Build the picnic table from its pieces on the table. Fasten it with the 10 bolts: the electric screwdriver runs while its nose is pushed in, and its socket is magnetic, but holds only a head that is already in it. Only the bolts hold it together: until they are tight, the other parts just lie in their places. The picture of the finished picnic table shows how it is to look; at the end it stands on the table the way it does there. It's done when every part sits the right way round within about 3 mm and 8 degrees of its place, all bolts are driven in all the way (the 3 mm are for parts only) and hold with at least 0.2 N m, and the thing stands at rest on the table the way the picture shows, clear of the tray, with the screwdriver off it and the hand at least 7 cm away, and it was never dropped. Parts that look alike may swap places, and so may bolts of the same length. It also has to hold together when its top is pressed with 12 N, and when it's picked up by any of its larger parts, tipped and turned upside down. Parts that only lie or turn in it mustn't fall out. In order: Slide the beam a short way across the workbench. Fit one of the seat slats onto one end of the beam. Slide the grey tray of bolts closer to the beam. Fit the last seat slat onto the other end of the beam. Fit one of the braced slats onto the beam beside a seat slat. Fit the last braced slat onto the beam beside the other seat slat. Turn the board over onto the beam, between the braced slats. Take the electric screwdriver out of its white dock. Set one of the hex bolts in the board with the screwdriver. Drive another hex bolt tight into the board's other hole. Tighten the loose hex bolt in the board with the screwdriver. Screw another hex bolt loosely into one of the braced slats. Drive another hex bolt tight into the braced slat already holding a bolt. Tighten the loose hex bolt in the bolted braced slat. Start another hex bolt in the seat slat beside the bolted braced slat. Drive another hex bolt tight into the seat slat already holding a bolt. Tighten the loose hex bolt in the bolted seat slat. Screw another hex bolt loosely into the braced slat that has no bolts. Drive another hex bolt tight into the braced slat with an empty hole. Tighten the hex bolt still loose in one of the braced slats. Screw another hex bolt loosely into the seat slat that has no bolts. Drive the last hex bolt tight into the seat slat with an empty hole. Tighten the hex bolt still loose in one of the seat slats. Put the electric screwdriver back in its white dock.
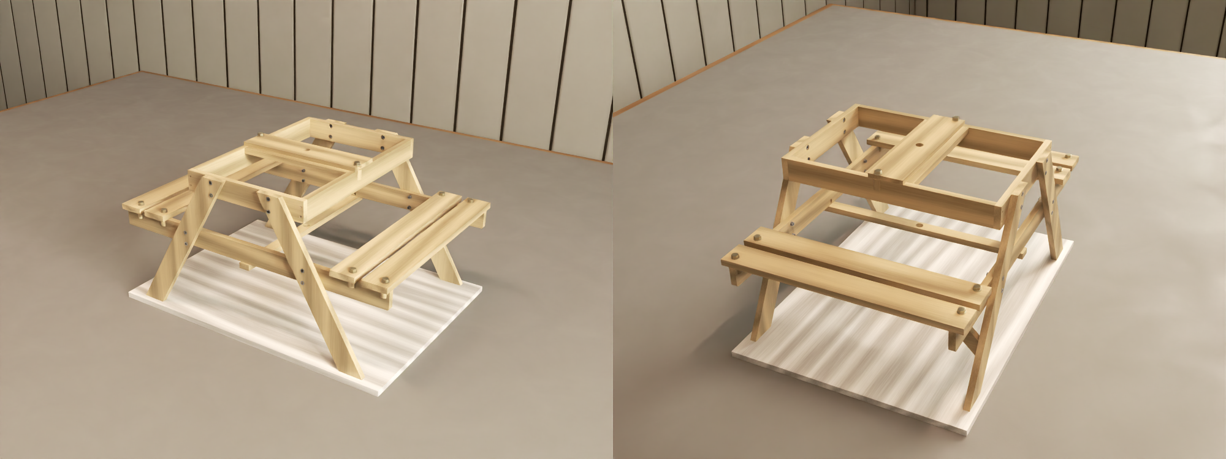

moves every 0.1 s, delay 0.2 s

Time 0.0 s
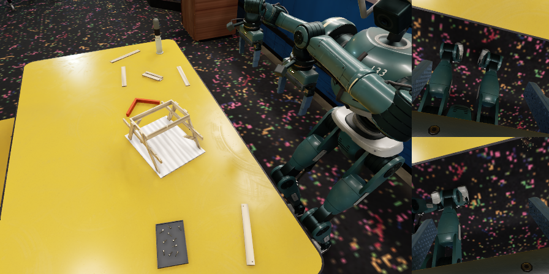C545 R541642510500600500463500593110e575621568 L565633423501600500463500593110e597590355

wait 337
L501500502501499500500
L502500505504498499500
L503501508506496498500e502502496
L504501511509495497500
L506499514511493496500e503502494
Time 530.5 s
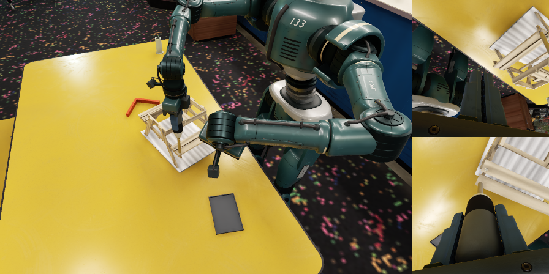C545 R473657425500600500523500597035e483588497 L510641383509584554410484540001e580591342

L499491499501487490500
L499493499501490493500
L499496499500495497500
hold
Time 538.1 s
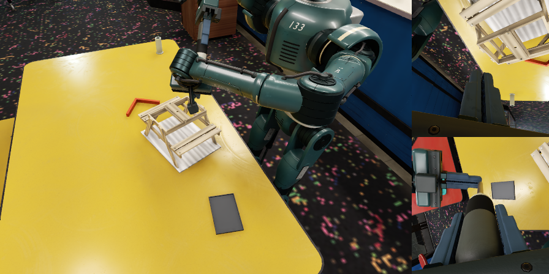C545 R495600454488570430476566571035e492573565 L491627426509581558401500516001e551581357

hold
hold
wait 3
R500500500501498502500
R500500500502489510500
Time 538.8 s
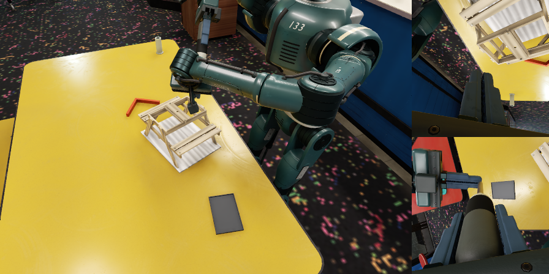C545 R495600454489570430476566571035e492573565 L491627426509581558401500516001e551581357

R500500500503480519500
R501499500504475525500e500500499
R501499500505475525500
R501499500503484516500
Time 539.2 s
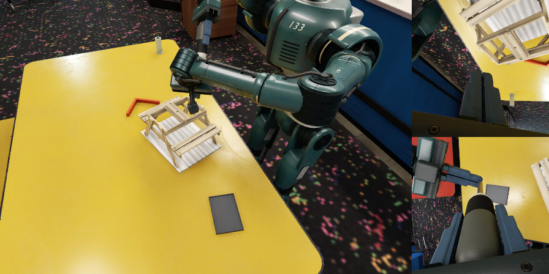C545 R495600453489570430450557565035e492574565 L491627426509581558401500515001e551581357

hold
hold
hold
hold
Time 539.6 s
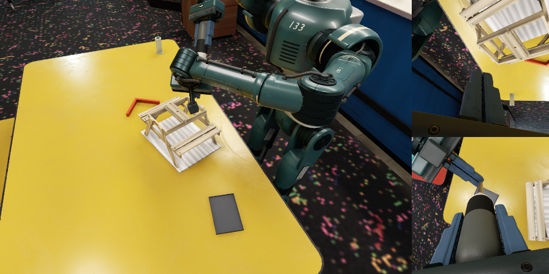C545 R495600453488571430428543555035e492574564 L491627426509581558401500516001e551581357

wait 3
R500499500500499500500 L500501500500500500514
L500501500500500500509
R500499500
hold
R501499502500500500500 L501501497
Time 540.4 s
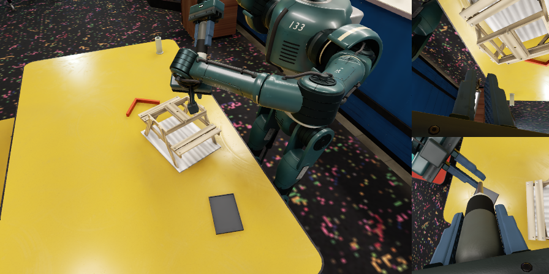C545 R495600453489571430428543555035e492574564 L491627426509581558401500516010e551581357

R503500507503500500500 L502507487499502502500
R506503511507501499500 L505510476497505504530
R510513509511501498500 L514503468493510509500e521496487
R512524506514500497500 L522495463490516514500
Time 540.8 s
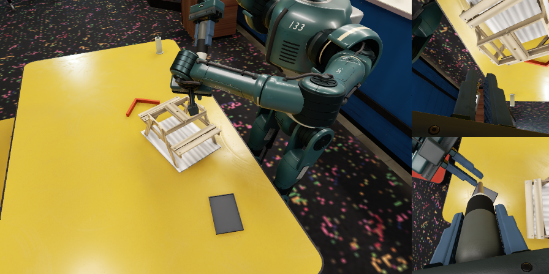C545 R495600455489572432428542556035e492574565 L491629424509582557401499517010e552582356

R512531504516500497500e491490478 L526491462488519516500
R510533502517501497500 L526492462487519515500
R509534502517501497500 L525491461487520513500
R510535501516501496500 L526490461487520512500
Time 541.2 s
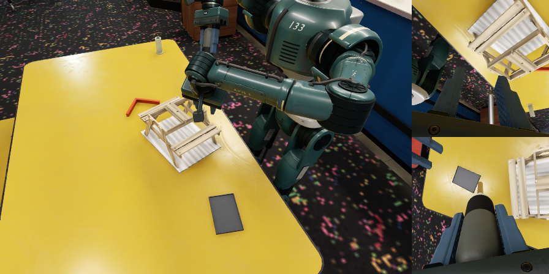C545 R500610458492585448430532564035e490571559 L499628409504590544409485538040e564580349

R510536500516501497500e490497465 L525488461486520511500
R510537500517501497500 L525488462486521510500e535498493
R510538500517500497500 L525488462485521509500
R509538500515500497500 L524489463485520508500
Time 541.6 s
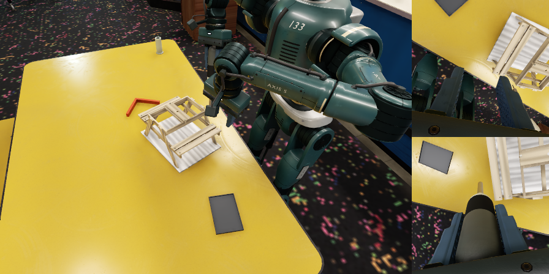C545 R504628458495597474432516572035e484569540 L512623390495597523431481569040e584579343

R508535501513501498500e493507466 L521490467487518506500
R506530501510501498500 L518492473489515504500
R503522501506500499500 L512495481492510502500
R501514501 L507497488495506501500
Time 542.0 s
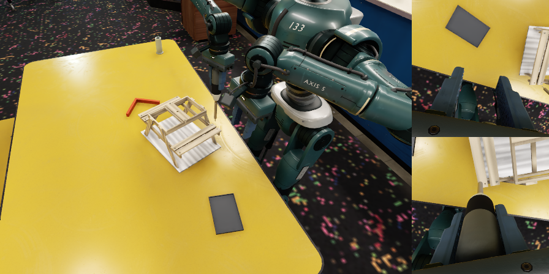C545 R508644458499600496433502575035e481572526 L522619375488599505455491589040e597581342

R500505500 L503498495497503500500
L501499499
L500500500500500500500
hold
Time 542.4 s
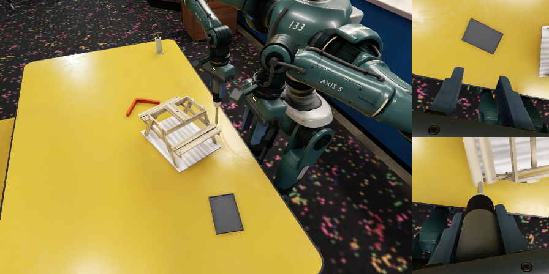C545 R508649458500600500433500575035e480575524 L525618370487599499463496593040e599582342

hold
hold
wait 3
R501502501
R502509502
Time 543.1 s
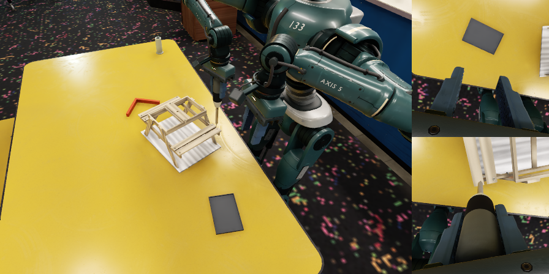C545 R508649458500600500433500575035e480574524 L525618370487599499463496593040e599582342

R502512502
R502510501
R501506500
R500504499e500500497
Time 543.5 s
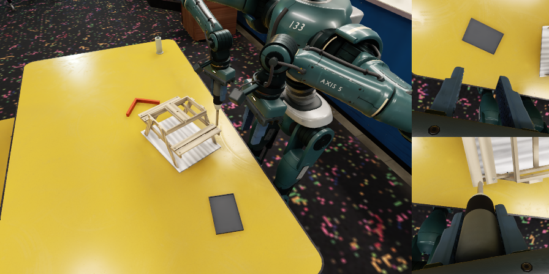C545 R509653458500600500433500575035e480576524 L525618370487599499463496593040e599582342

R500503499
hold
hold
hold
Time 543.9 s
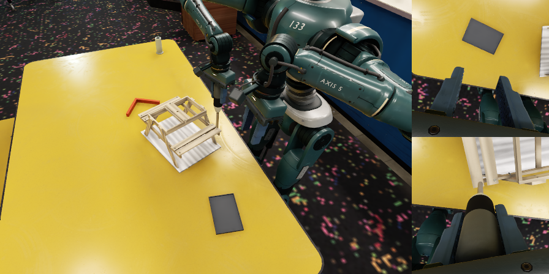C545 R509655458500600500433500575035e480577522 L525618370487599499463496593040e599582342

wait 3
R500501501
R500503501
R500504500
R500503500
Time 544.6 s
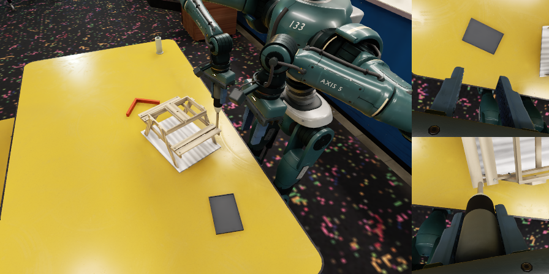C545 R509656458500600500433500575035e480577522 L525618370487599499463496593040e599582342

R500503500
R499504500
R500504500
hold
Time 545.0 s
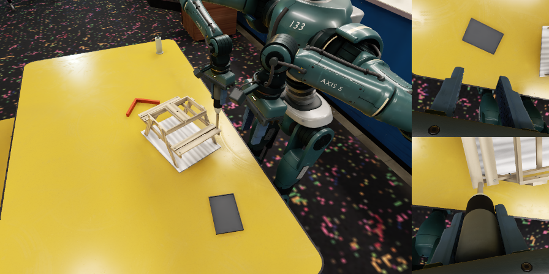C545 R509657458500600500433500575035e479578522 L525618370487599499463496593040e599582342

R501504500
hold
R500503501
R500503502
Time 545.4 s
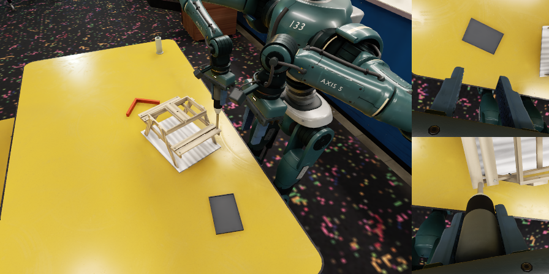C545 R509657458499600500433500575035e479578522 L525618370487599499463496593040e599582342

hold
R499503501
R498503500
hold
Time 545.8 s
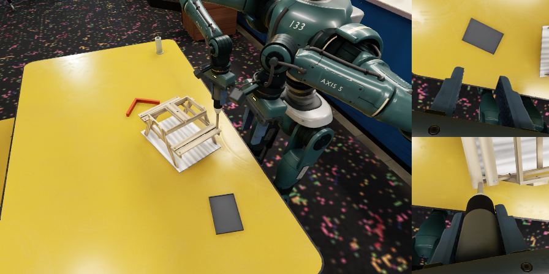C545 R509657459500600499433500574035e479579523 L525618370487599499463496593040e599582342

R500503500
hold
hold
R500502501
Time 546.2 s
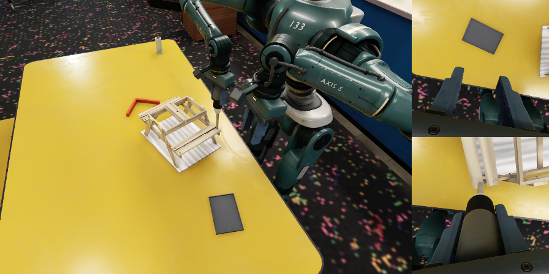C545 R509658458500600500433500575035e479579522 L525618370487599499463496593040e599582342

hold
hold
hold
hold
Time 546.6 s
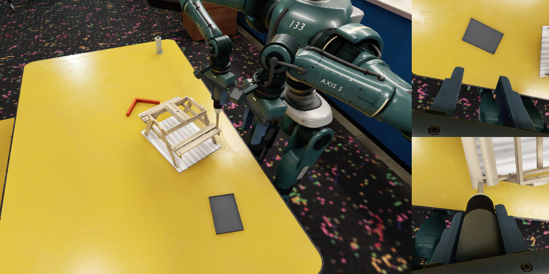C545 R509657458500600499433500574035e479579523 L525618370487599499463496593040e599582342

hold
hold
R500504500
hold
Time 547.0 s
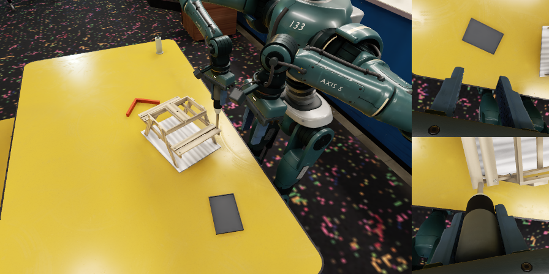C545 R509658458500600499433500575035e479579523 L525618370487599499463496593040e599582342

hold
hold
hold
hold
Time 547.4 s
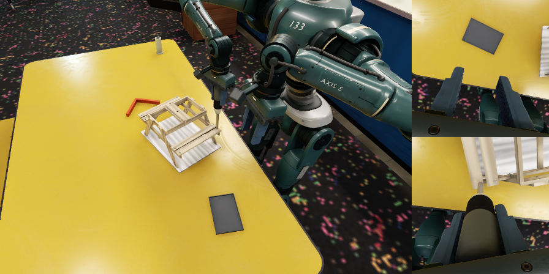C545 R509658458500600500433500574035e479579522 L525618370487599499463496593040e599582342

R499504501
hold
hold
R500503500
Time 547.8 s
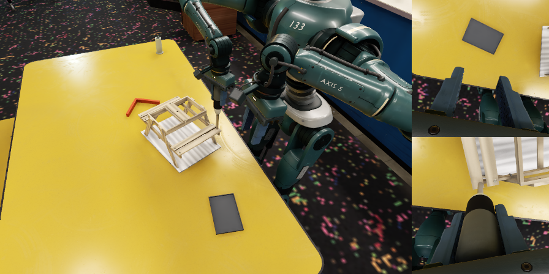C545 R509658458500600499433500574035e479579522 L525618370487599499463496593040e599582342

hold
hold
hold
R500503501
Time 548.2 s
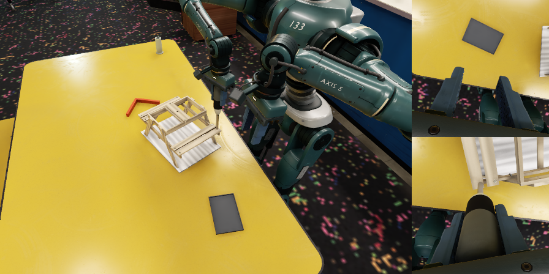C545 R509658458500600500433500574035e479579522 L525618370487599499463496593040e599582342

hold
R500504500
hold
hold
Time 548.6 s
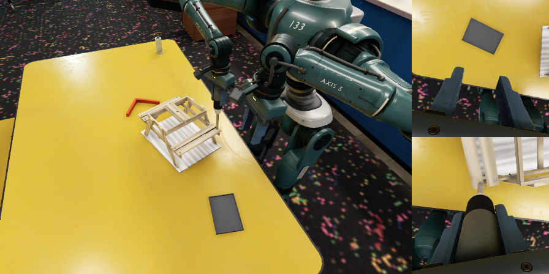C545 R509658458500600499433500574035e479579522 L525618370487599499463496593040e599582342

R499503500
hold
hold
hold
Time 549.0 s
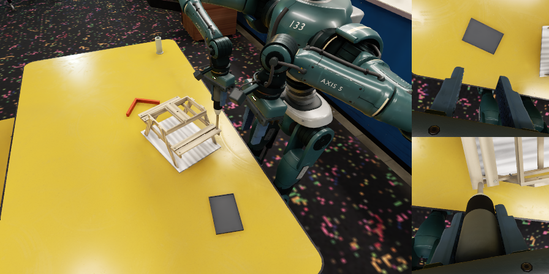C545 R509659458500600500433500574035e479579522 L525618370487599499463496593040e599582342

hold
R500504500
hold
hold
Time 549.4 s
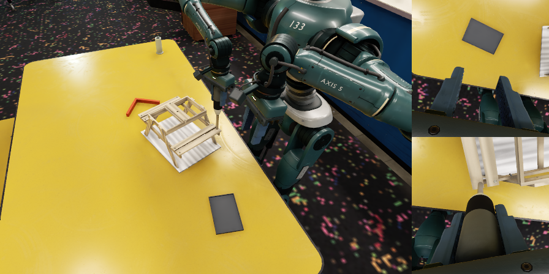C545 R509659458500600500433500574035e479579522 L525618370487599499463496593040e599582342

hold
hold
hold
hold
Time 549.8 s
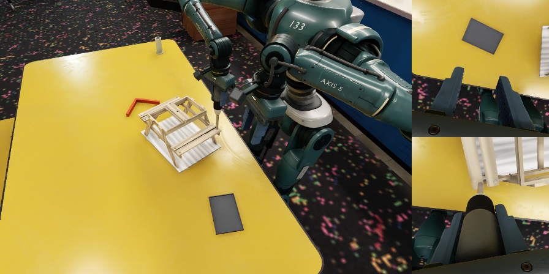C545 R509659458500600500433500574035e479579522 L525618370487599499463496593040e599582342

hold
R500503500
R500500501
R500497501
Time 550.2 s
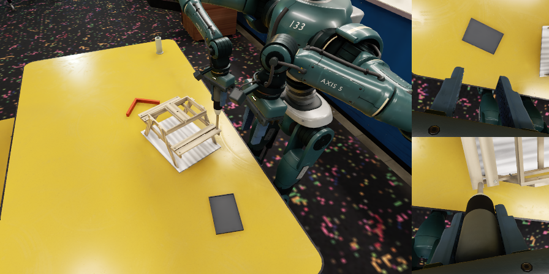C545 R509659458500600500433500574035e479579522 L525618370487599499463496593040e599582342

R497498497503500497500
R492500493506500493500
R489501490508501491500
R487501489509500490500
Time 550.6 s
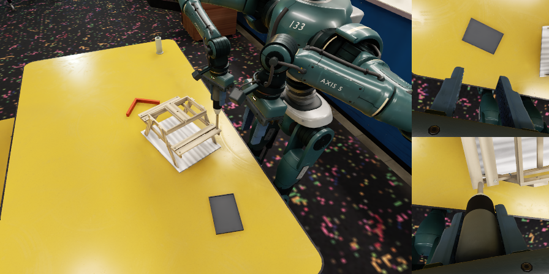C545 R508658457503600503433500574035e479579521 L525618370487599499463496593040e599582342

R486503489510500489500
R485504488510500489500
R488505490508500490500
R490505492506500492500e503509482
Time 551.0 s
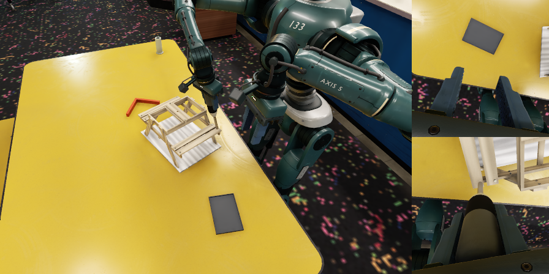C545 R502659452520596518434500575035e479584515 L525618370487599499463496593040e599582342

R494502495503500496500 Le500500500
R498499497
R498494498
R496490497
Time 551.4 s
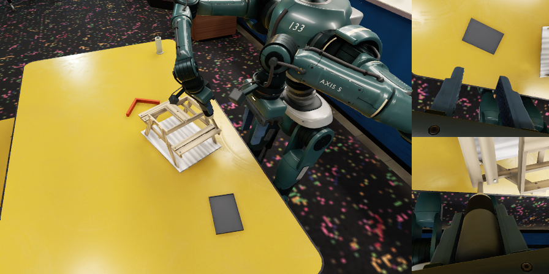C545 R498660449530592525434501575035e480588507 L525617370487599499463496593040e599582342

R492485494501502502500
R489483491501506503500
R483484486500513507500
R478488481500520511500
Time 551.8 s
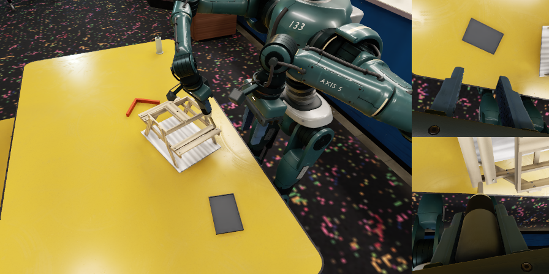C545 R495655447528593524437499578035e481585506 L525618370487599499463496593040e599582342

R476491478499524513500
R477492478498525513500
R477492479497525513500
R477492479497525512500
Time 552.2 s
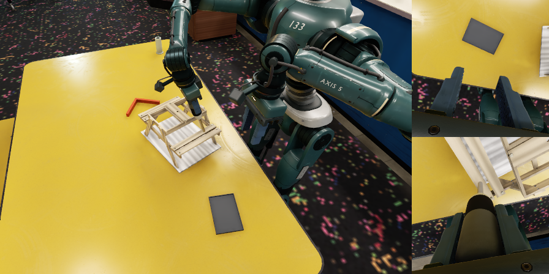C545 R486651438518597515467491594035e482581502 L525618370487599499463496593040e599582342

R477493479496525511500
R479494480495525509500e505492492
R482496483495521508500
R485499487496517507500
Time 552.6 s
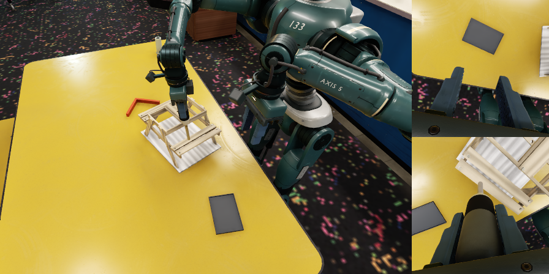C545 R477648429506600505506495600035e484578498 L525618370487599499463496593040e599582342

R490504492497511504500
R496507497
R499506500
R500502500500500500500
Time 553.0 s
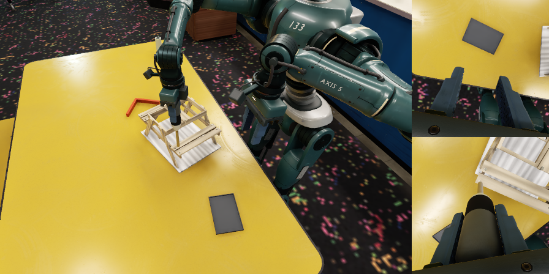C545 R472649425500600500523500597035e485578497 L525618370487599499463496593040e599582342

hold
hold
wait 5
R501503500
R503510499
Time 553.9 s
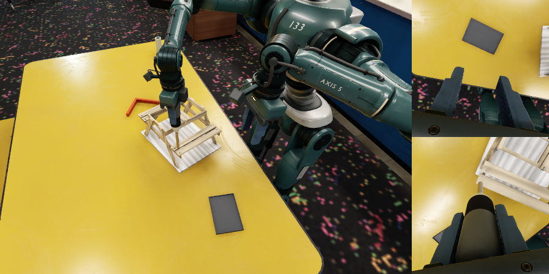C545 R472651425500600500523500597035e485579496 L525618370487599499463496593040e599582342

R504513499
R502510500
R501505500
R500502500
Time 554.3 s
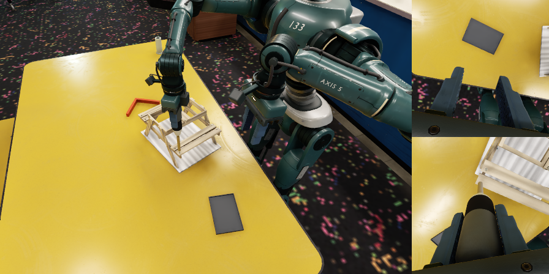C545 R473655425500600500523500597035e484581496 L525618370487599499463496593040e599582342

R500502500500492500500
R500503500500480500500e500502500
R500502500500471500500
R499500500500466500500
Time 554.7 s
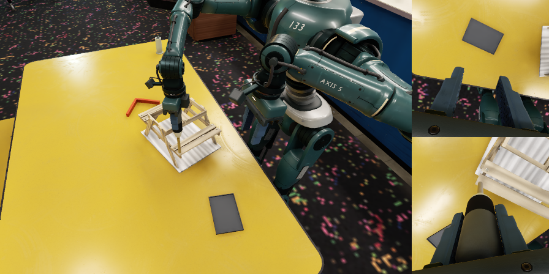C545 R473657425500600500509500600035e484582496 L525618370487599499463496593040e599582342

R499500500500464500500
R500500499500463501500e499502501
R501500500500466501500
R502500500500470500500
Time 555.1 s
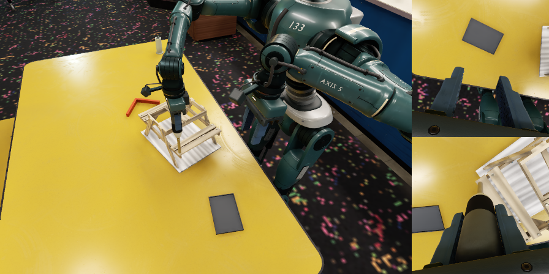C545 R473657425500600500464500593035e484584496 L525618370487599499463496593040e599582342

R501500501500488500500
R500500502500512500500e500497501
R499500502500528500500
R498500501500534500500
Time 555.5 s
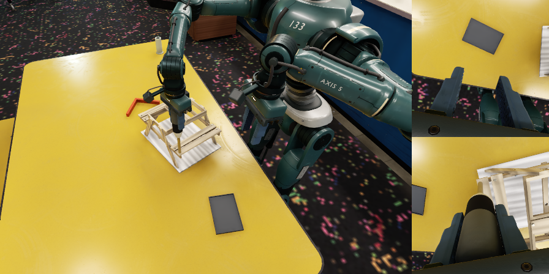C545 R473657425499600500439500579035e483585497 L525618370487599499463496593040e600582342

R498500500501536500500e503496496
R499501498501537500500
R501501498501534501500
R502501499500530501500e502494497
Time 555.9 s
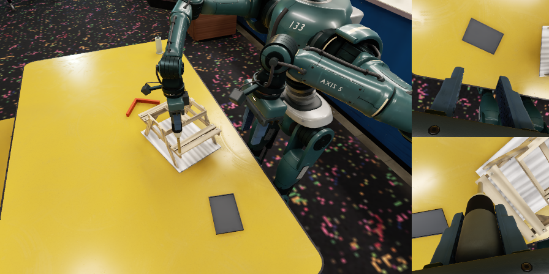C545 R473657425501600500486500599035e484584496 L525618370487599499463496593040e599582342

R501501501500520501500
R500500501500508500500
hold
hold
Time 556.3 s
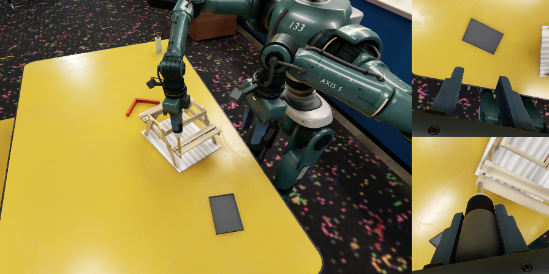C545 R474657425499600500523500597035e485582495 L525618370487599499463496593040e599582342

hold
hold
hold
hold
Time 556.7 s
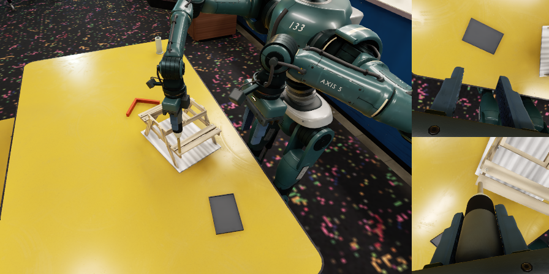C545 R473657425500600500523500597035e485582495 L525618370487599499463496593040e599582342

R499501500
hold
R499503500
R500504500
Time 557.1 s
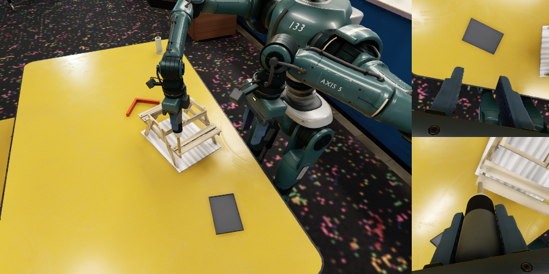C545 R473657425500600500523500597035e485582495 L525618370487599499463496593040e599582342

R500504501
R499504500
hold
hold
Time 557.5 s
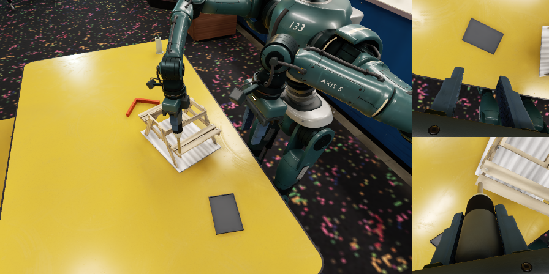C545 R473657425500600500523500597035e485582495 L525618370487599499463496593040e599582342

hold
R500504501
hold
hold
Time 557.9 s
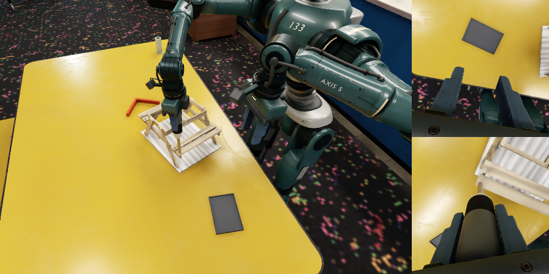C545 R473658425500600500523500597035e485583495 L525618370487599499463496593040e599582342

hold
R500504500
hold
hold
